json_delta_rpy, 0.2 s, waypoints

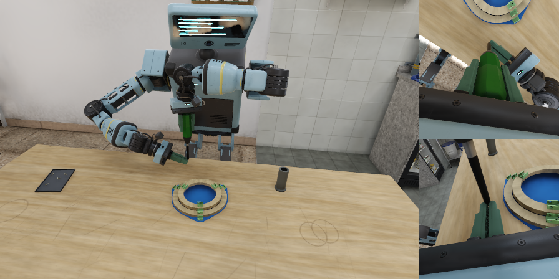R 396 -49 74, 0 94 -33, 100 0 0, 2. L 397 -39 228, 0 1 -100, 40 -91 -1, 33. Base. Camera 1271 146 656, -88 -9 -47, -12 99 2

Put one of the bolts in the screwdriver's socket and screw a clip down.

{"right": {"position": {"x": -0.1, "y": 0.1, "z": 0.7}, "rotation": {"roll": 0.1, "pitch": 0.0, "yaw": 0.0}, "grip": 0.00}, "left": {"position": {"x": 0.0, "y": -0.1, "z": 0.1}, "grip": 0.00}, "base": {"forward": -0.1, "left": -0.1, "turn_left": 0.0}}
